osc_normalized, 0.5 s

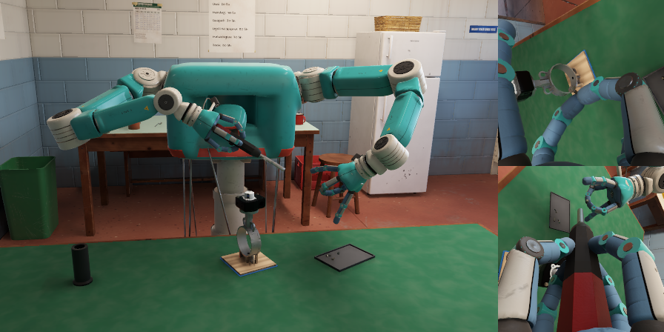R 347 5 328, 7 86 -51, 99 0 14, 21, tips 0 -17 123, 18 0 122, 0 18 123, -16 0 123. L 390 240 189, -40 -65 -65, -61 71 -34, 0, tips 0 5 111, 76 0 122, 0 -6 111, -83 0 119. Base. Camera 1522 -62 587, -96 8 -27, 8 100 1

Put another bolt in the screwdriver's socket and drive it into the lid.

[0.000, 0.000, 0.000, 0.000, 0.000, 0.000, 0.90, 0.000, 0.000, -0.006, 0.000, 0.000, 0.000, 0.000, 0.000, 0.000, 0.000, 0.000, 0.000, -0.018, -0.119, 0.134, 0.005, 0.276, 0.491, 1.00, 0.000, 0.000, 0.000, 0.000, 0.000, 0.000, 0.000, 0.000, 0.000, 0.000, 0.000, 0.000, 0.000, 0.000, 0.000]
